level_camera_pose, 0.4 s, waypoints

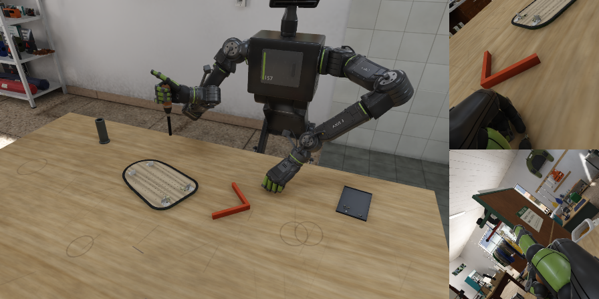R -243 404 992, -60 -11 -80, -79 -13 60, 0, tips 66 95 80, 21 32 67, 6 29 60, -11 27 59, -29 44 73. L 177 732 882, -7 99 13, 87 0 50, 3, tips 17 -34 106, 18 -60 108, 7 -44 74, -10 -40 66, -21 -39 59. Base. Camera 728, 0 54 84, 100 0 0
R439601498440489420421487560000t500500500i500500500m500500500r500500500l500500500 L544683471493599513587500550003t500500500i500500500m500500500r500500500l500500500 B500500500

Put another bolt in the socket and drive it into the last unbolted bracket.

R439601498440490420421487560000t498500501i500501496m500503499r499503496l500500499 L544684470493599513587500550003i499500500l500500499
